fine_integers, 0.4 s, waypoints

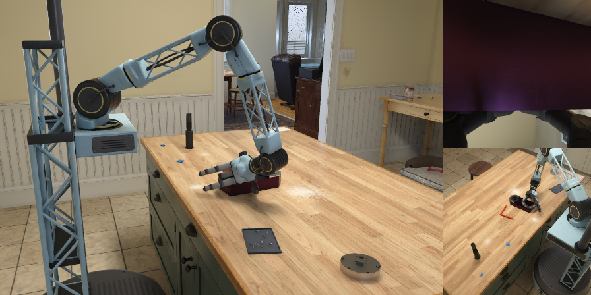R 528 -46 814, -34 84 -43, -93 -37 0, 0, tips 0 -13 158, 30 112 167, 0 10 160, -30 113 166. Camera -14 -1526 1362, 32 91 -26, 94 -33 0
52781,-4607,81427,-18604,12570,11725,0,0,-1305,15822,3034,11246,16658,0,1003,16013,-3034,11347,16595

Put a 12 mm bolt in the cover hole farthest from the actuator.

52783,-4606,81428,-18605,12572,11724,580,0,-1553,15823,3034,12127,15984,0,1258,16013,-3034,12143,15916
